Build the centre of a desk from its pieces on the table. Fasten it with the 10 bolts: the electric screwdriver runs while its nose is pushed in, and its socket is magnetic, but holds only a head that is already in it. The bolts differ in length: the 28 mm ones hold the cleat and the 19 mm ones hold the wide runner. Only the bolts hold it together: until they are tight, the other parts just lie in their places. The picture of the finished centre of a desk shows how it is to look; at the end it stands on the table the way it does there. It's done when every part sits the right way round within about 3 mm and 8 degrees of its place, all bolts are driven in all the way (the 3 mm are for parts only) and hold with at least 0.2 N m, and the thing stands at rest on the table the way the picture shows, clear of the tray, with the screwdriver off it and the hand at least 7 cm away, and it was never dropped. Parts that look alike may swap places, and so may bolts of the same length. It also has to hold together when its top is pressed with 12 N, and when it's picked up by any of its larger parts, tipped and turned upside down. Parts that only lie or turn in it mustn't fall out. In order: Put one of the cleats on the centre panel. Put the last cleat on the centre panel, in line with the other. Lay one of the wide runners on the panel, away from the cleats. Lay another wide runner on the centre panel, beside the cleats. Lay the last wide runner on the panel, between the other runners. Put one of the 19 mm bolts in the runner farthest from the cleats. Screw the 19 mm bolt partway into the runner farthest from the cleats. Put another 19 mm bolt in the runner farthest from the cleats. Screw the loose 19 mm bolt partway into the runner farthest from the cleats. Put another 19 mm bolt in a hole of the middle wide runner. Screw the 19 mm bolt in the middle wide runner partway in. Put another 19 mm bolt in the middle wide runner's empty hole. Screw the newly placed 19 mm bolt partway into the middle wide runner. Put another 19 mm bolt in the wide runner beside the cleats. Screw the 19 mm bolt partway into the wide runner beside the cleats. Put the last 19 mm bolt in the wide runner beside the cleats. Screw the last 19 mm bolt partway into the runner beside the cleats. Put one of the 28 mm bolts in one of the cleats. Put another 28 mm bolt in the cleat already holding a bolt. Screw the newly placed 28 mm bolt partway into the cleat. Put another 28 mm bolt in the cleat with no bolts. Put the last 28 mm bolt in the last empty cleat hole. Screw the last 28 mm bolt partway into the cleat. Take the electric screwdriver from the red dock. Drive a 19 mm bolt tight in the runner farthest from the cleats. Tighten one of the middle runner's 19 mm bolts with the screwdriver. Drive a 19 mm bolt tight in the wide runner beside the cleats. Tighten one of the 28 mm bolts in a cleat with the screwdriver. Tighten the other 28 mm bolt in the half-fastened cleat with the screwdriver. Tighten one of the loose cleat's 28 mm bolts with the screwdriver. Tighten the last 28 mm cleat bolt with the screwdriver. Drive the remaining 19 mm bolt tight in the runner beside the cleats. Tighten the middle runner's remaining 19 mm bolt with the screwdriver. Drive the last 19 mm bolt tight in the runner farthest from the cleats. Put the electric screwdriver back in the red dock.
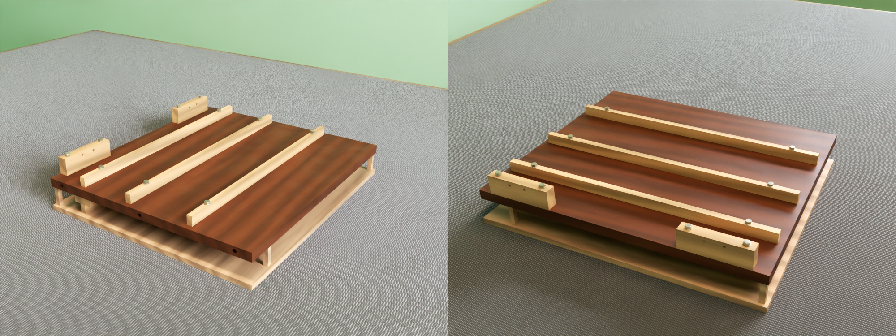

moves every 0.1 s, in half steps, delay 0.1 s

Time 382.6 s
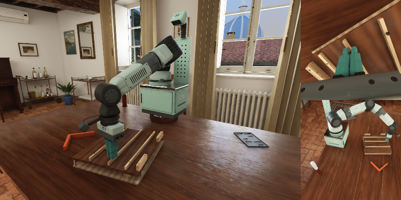C514 R461587384500600499425501566006e516492433

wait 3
R500502500500498500515
R500502500500498500511
hold
hold
R502500499500484500500
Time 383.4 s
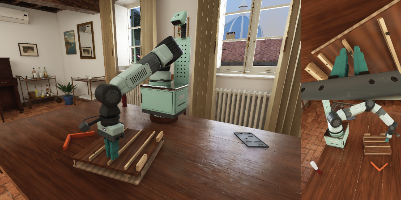C514 R461587384500600499425500566017e516492433

R502500499500444500500
R500498500500410500500
R500498500500400500500
R500500500500400500500e485488501
R500500500500396500500
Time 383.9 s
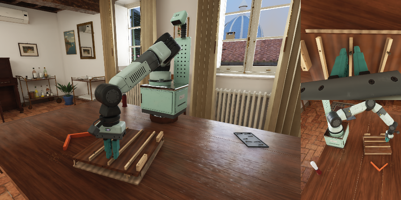C514 R461587384500600499400500506017e514489433

R500500500500398500500
R500500500500398500500
R500498500502398499500e484488504
R500498500500398500500
R500500500500398500500
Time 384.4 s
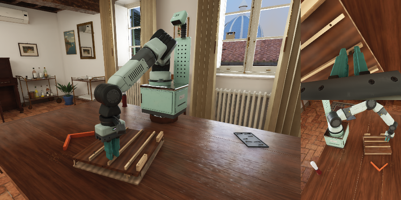C514 R461587384500600500438501422017e509485434

R500500500500398500500
R500500500500398500500
R501500502500398500500e481488505
R501500502502400499500
R500500500502400499500
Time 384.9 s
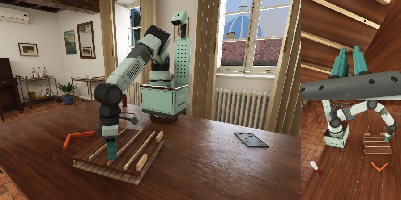C514 R461587384500600500528500404017e504481435

R499500498500398500500
R500500500500396500500
R500500500500400500500
R500500500500398500500
R500500500500398500500e477492507
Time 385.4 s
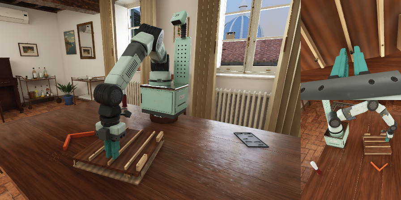C514 R462587384499600500595501469017e496478437

R501500502500400500500
R501500502500400500500
R500500500500396500500
R499500498500400500500
R499498498500400500500
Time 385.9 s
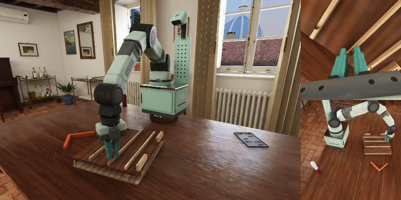C514 R462587384499600500580501560017e489475440

R500498500500398500500e476498509
R502500499500398500500
R502502499500398500500
R500500500500398500500
R500500500500414500500
